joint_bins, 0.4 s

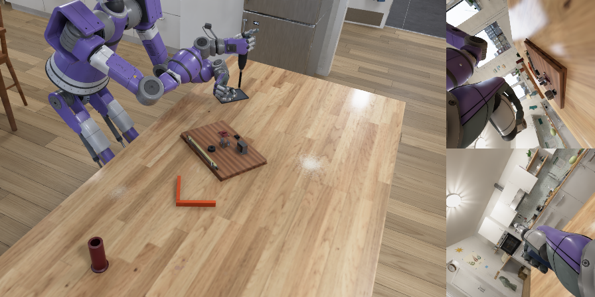R joints 85 -4 -65 89 -24 -46 155, 581 262 1111, 34 94 9, 94 -35 6, 0, tips 65 95 80, 21 36 77, 5 34 74, -11 32 72. L joints 40 13 4 99 89 -64 -153, 576 110 890, 92 -37 -8, 37 93 -3, 0, tips 17 -38 106, 19 -51 108, 7 -45 63, -10 -43 56. Torso joints 383. Base. Camera 1054 -1205 1717, -28 74 -62, 91 41 8

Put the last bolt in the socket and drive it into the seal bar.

128 128 128 128 128 128 128 0 128 128 128 128 128 128 128 128 128 128 128 128 100 125 137 156 112 147 142 1 128 128 128 128 128 128 128 128 128 128 128 128 128 128 128 128
